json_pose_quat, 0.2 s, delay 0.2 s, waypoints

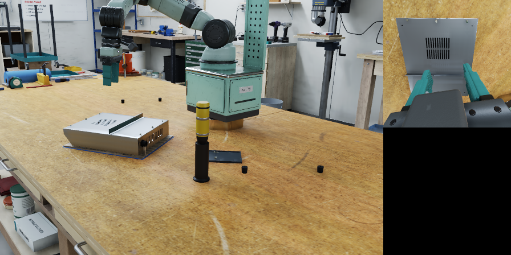R 454 -114 979, 5 -5 -100, -75 -66 0, 60. Camera 1094 1133 1217, -61 -74 -29, -78 63 1
{"arm": {"position": [0.454, -0.114, 0.979], "rotation": [0.013, 0.909, -0.414, 0.032], "gripper": 0.060}}

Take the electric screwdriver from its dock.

{"arm": {"position": [0.449, -0.018, 1.010], "rotation": [0.009, 0.943, -0.332, 0.025]}}
